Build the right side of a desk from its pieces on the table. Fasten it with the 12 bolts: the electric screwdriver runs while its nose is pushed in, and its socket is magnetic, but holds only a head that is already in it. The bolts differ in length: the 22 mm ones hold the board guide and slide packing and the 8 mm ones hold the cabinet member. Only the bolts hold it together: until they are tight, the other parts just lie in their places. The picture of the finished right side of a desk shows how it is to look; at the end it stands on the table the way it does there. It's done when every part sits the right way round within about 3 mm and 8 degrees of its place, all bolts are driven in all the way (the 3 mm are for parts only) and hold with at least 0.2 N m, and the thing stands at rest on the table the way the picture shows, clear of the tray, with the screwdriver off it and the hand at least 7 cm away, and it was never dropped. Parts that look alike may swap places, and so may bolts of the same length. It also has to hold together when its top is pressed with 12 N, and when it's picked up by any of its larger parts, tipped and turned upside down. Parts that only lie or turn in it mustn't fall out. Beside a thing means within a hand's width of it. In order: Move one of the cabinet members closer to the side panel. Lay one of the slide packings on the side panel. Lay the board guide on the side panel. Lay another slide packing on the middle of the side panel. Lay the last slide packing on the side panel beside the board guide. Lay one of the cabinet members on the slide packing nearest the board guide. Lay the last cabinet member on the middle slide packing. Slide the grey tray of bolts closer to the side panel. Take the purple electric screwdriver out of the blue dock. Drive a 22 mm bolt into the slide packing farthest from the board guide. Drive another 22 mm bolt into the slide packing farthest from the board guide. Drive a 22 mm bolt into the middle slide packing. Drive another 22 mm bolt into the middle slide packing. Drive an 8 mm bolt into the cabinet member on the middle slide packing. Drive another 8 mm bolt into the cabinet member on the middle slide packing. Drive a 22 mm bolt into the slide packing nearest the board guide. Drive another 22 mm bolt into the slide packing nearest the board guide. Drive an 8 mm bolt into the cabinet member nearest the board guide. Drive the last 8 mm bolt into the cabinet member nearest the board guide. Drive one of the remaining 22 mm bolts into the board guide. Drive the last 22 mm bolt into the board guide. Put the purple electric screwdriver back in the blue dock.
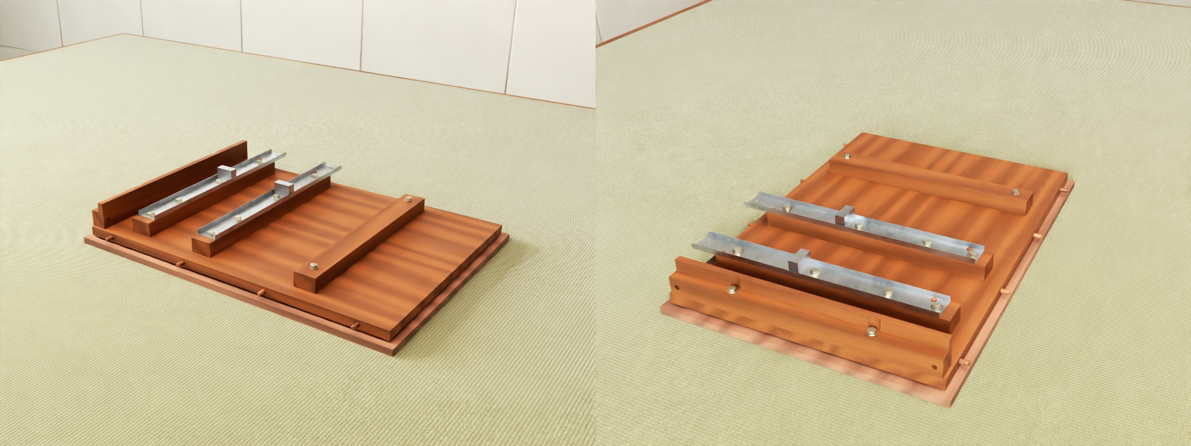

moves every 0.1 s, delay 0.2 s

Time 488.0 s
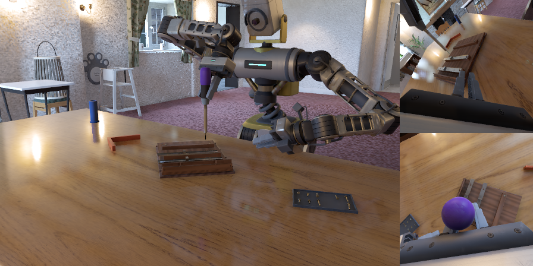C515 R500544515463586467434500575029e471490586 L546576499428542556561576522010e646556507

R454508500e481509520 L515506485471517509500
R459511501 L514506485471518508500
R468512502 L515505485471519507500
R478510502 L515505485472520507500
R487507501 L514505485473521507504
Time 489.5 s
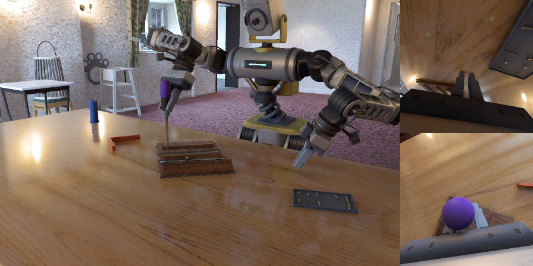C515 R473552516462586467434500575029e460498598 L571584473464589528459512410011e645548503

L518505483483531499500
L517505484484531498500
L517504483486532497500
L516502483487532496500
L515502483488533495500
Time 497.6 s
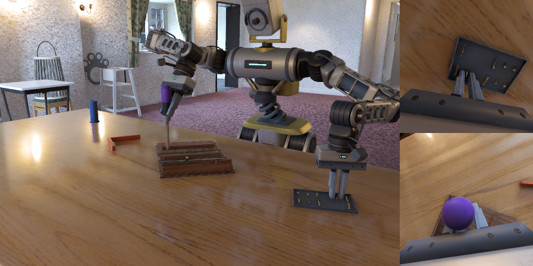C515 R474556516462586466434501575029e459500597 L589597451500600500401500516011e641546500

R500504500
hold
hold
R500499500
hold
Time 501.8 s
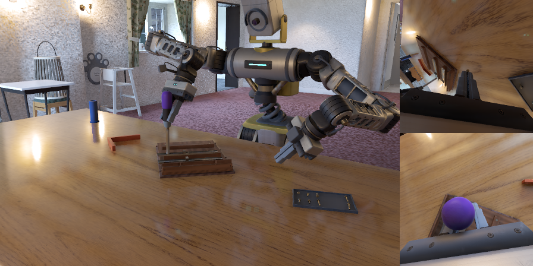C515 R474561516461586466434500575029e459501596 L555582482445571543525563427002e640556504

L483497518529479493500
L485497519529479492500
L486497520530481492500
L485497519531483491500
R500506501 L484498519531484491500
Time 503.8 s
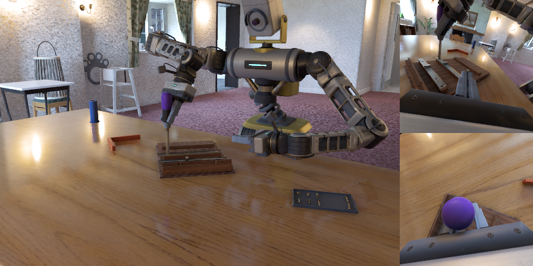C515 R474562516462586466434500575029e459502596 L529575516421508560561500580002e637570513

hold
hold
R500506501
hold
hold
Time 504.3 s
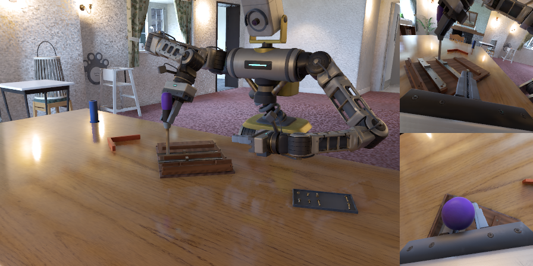C515 R474562516462586466434500575029e459502596 L529575516421508560561500580002e637570513

hold
hold
hold
hold
hold
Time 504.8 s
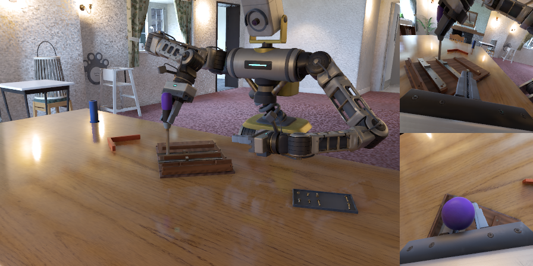C515 R474562516462586466434500575029e459502596 L529575516421508560561500580002e637570513

hold
hold
hold
hold
hold
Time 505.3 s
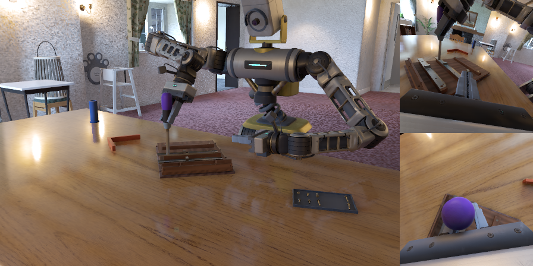C515 R474562516462586466434500575029e459502597 L529575516421508560561500580002e637570513

hold
hold
hold
hold
R499493501
R498476501e502487504
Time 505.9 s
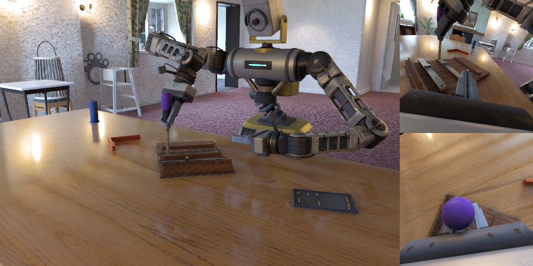C515 R474562516462586466434500575029e459502596 L529575516421508560561500580002e637570513

R500472500
R504479500
R511488500
R520487500
R531485499
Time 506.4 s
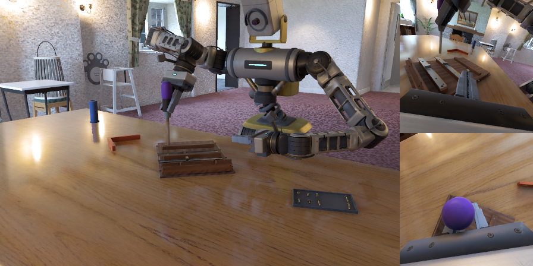C515 R476552517463587467434500575029e461497597 L529576515421508560561500580002e637570513

R540486498
R545486497e521485479
R546485497
R545485497
R544487497 L500500500
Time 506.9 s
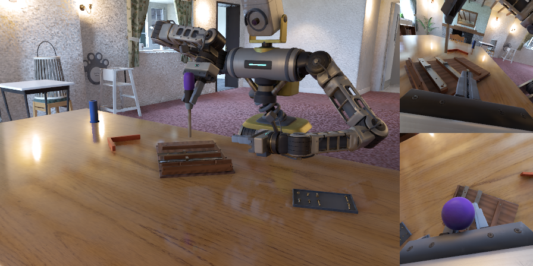C515 R497544515462586466434500575029e470490588 L529575515421508560561500580002e637570513

R544488497
R544489497e530489482
R540491497
R534494498
R524498499
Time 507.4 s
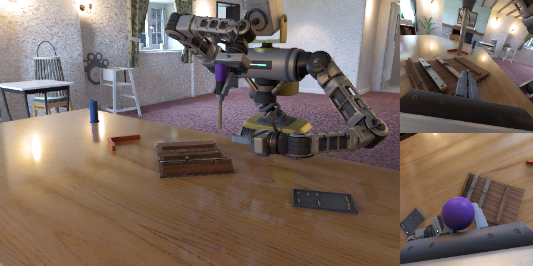C515 R521538514462586467434500575029e485485577 L529575516421508560561500580002e637570513

R516502500
R509504500
R503504500
hold
hold
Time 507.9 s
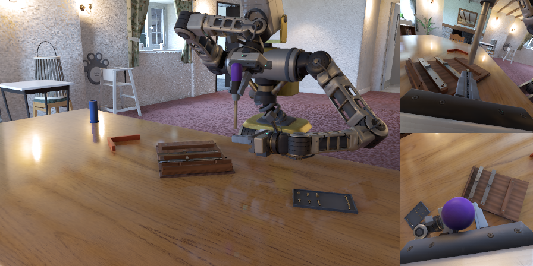C515 R529539514462586467434500575029e491485574 L529575515421508560561500580002e637570513

R500500500
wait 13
L501498499
L502496499
L503495499
L502495499
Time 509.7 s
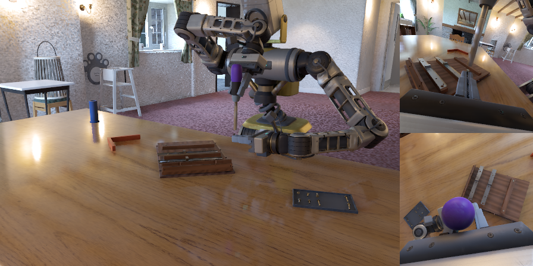C515 R529540514462586467434500575029e491486574 L529575515421508560561500580002e638570513

L501495499
hold
L500498500
L500498501
L500497500
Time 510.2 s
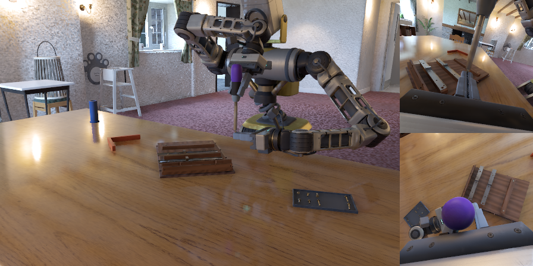C515 R529540514462586467434500575029e491486574 L530573515421508560561500580002e638569513

L500497500
hold
L500497500
L500497499
L499496499
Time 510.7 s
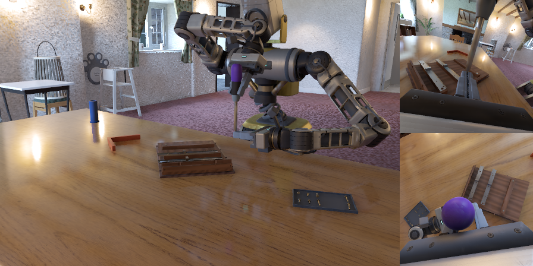C515 R529540514462586467434500575029e491485574 L530572515421509560561500580002e638568512

L499495500
R500502501 L500494500
L500495500
L499495500
L499495500
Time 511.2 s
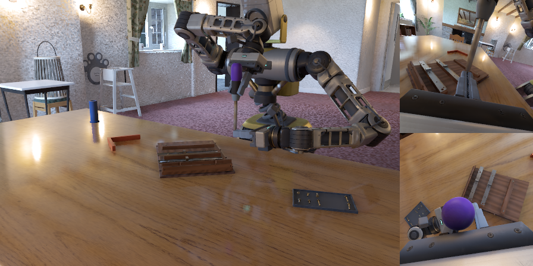C515 R529539514462586466434501575029e491485574 L530571515421509560561500580002e638568512

L500496500
hold
L499497499
L499497499
hold
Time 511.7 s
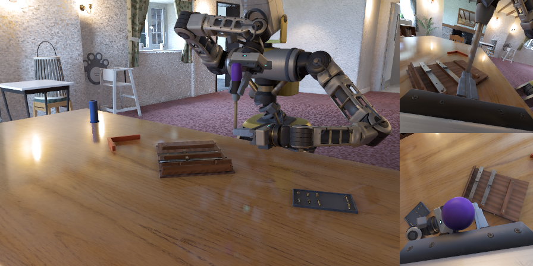C515 R529539514462586466434501575029e491485574 L529570515421509560561500580000e638568511

L500500500
L500501500
L500502501
L501502500
hold
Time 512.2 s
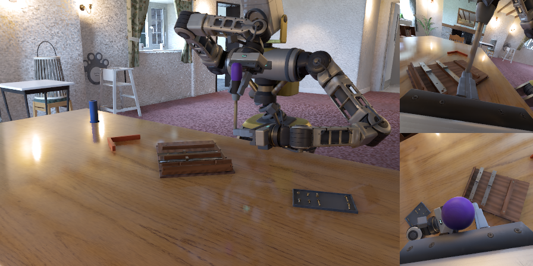C515 R528539514462586466434501575029e491485574 L529570515421509560561500579000e638568512

L500500500
hold
hold
hold
hold
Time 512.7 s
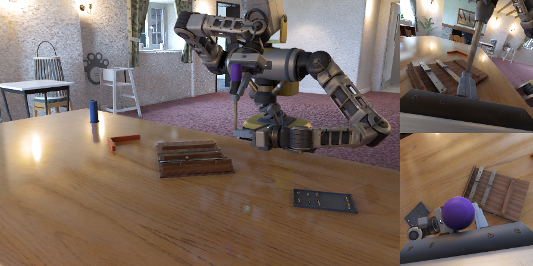C515 R529539514462586466434501575029e491485574 L529571515421509560561500580000e638568512

hold
hold
hold
hold
hold
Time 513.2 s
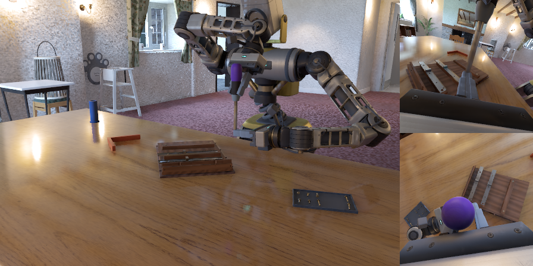C515 R529539514462586466434500575029e491485574 L529571515421509560561500580000e638568512

hold
hold
hold
hold
hold
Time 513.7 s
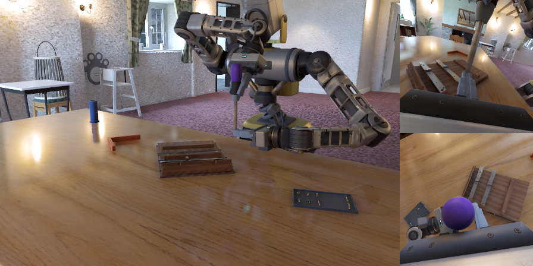C515 R529539514462586466434500575029e491485574 L529571515421509560561500580000e638568512

hold
hold
hold
hold
hold
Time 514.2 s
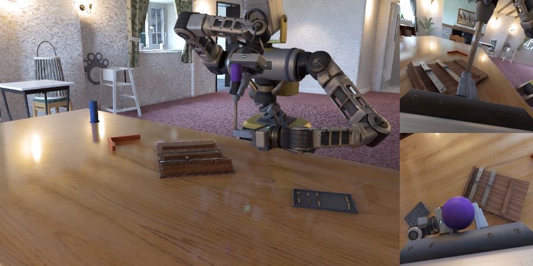C515 R529539514462586466434500575029e491485574 L530571515421509560561500579000e638568512

hold
hold
L500499500500500500514
L500500500500499500510
L499501500
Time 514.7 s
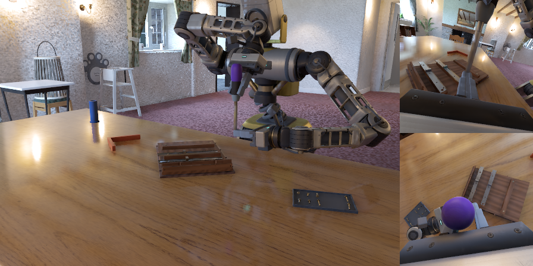C515 R529540514462586466434500575029e491485574 L529571515421509561561500579000e638568512

hold
hold
L501501499
L503501498
L506502495
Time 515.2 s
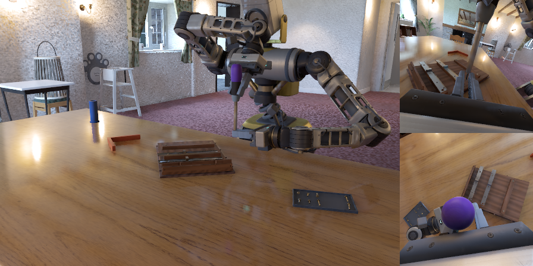C515 R529540514462586466434500575029e491485574 L529571515420509560560500580010e638568512

R499498501 L509502492498501499500
R499496501 L513503486492502498500e507487493
R499494501 L516504480486502496500
R496496503 L520508472479504494500
R491501505 L522512464472506493500
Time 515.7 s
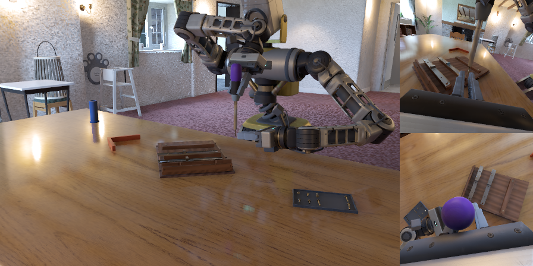C515 R528539514463587467434500575029e490485574 L535572508422518560562507578010e641563510

R484508509 L523514459468508491500
R479515513 L522514458467510490500
R477519514 L522514458468513489500
R479520514e481505512 L523514457469515487500
R484517512 L524515456470516486500
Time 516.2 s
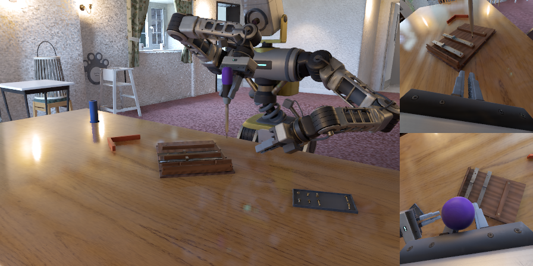C515 R519545519463586466434501575029e481488579 L548579487439562548577535553010e640552502

R489514509 L525515456471518486500
R494510504 L525512457473519485500
R498505501 L524509457475520483500
R500502500 L522508459477521483500
L521508462480519483500
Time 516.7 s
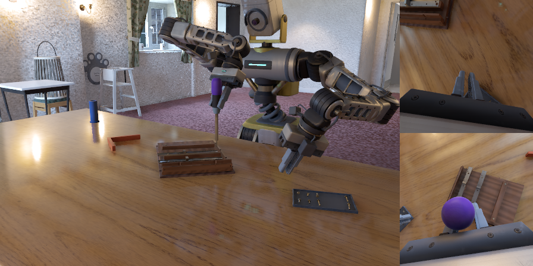C515 R514552523463586467434500575029e476490581 L561586463474594522596526505010e631545496

L518509469485515486500
L513509478489512490500
L507507488493507494500
L502505496497503497500
L500503499
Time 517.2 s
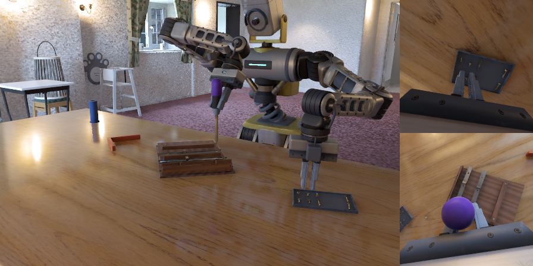C515 R514552523463587467434500575029e476490581 L570590448499600500597501476010e626542493

hold
hold
hold
hold
hold
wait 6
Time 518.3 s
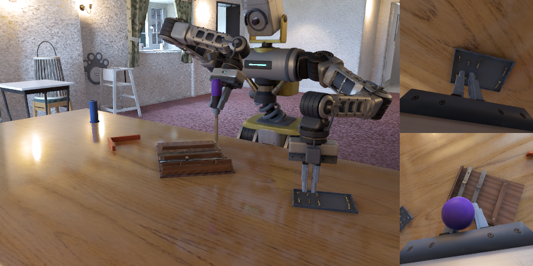C515 R514552523463586467434500575029e476490581 L570591448500600500597500475010e626543493

hold
hold
hold
hold
hold
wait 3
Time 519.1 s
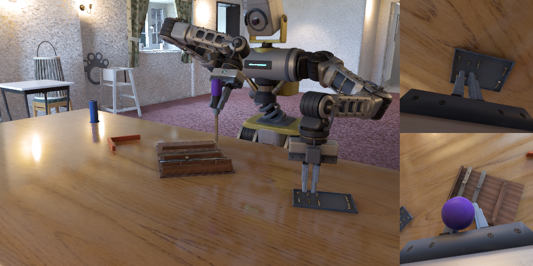C515 R514552523463586467434500575029e476490581 L570591448500600500597500475010e626543493

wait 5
R500501500 L501501502500501500500
R501503500499500501500 L502503505500502500500
R502504501 L502505506500503500500
R502504501 L501506506500503500500
R500504500 L501505505500502500500
R500503500 L501505503500501500500
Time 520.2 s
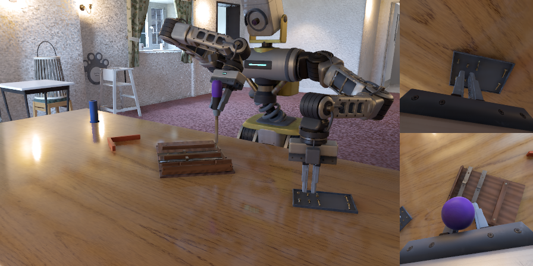C515 R514554523462586466434500575029e477491580 L571592450500600500596500472010e628543494

L500504502500501500500
R500501500 L500504501
R499501500 L500504500
R499502500 L501504499
L500502500
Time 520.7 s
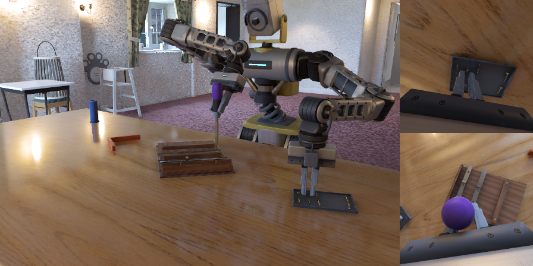C515 R514555523462586466434500575029e476492580 L571595451500600500595500470010e628544494

R500501500 L500502501
R500501500 L500502501
R500501500 L501502500
R500502500 L501502500
R500503500
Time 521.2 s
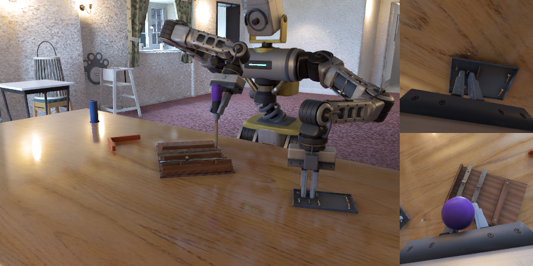C515 R514556523462586466434500575029e476492580 L571596451500600500595500470010e628545495

R501503500 L500501500
hold
R501501500
R500501500
hold
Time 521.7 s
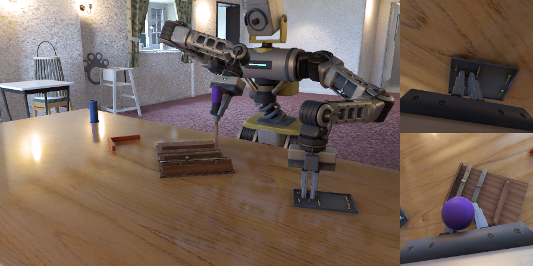C515 R514558523462586466434500575029e476493579 L571597451500600500595500470010e629545495

hold
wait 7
L500501500500500500490
R500501500
R500503499
R501504499
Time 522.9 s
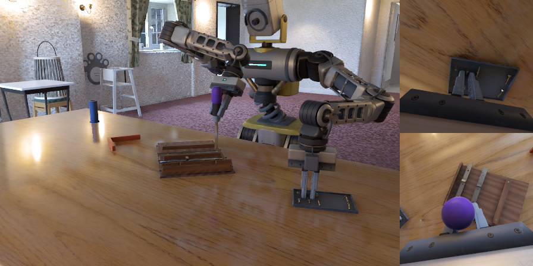C515 R514558523462586466434500575029e476493579 L571597451500600500595500470002e628545495

R501504500
R501503500
R501504501
R500506501 L500498500
R500507501 L500495500
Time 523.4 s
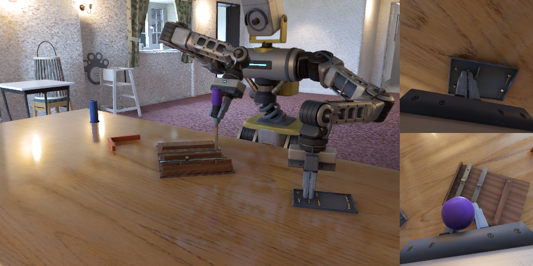C515 R514560523461586466434500575029e477494579 L571597451500600500595500470002e628545495

L499490502501498502500
L496487506503496503500e503494499
L491486513507492506500
L486486521511488510500
R501505500 L481489530515484514500
